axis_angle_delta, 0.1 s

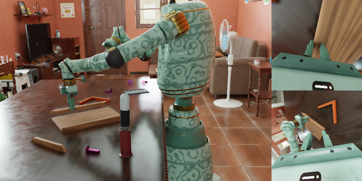R 451 -74 240, 29 64 -71, -31 -64 -70, 35. L 592 219 44, 0 0 -100, -55 83 0, 23. Base. Camera 157 1545 483, 7 -96 -26, -100 -7 -3

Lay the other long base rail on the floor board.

right position: 0.0 0.0 0.0; rotation: 0.82 0.51 -0.25 0.1
left position: -0.6 1.1 -0.9; rotation: -0.60 0.80 -0.05 0.1; gripper: 0.1
base: 0.0 0.0 0.0
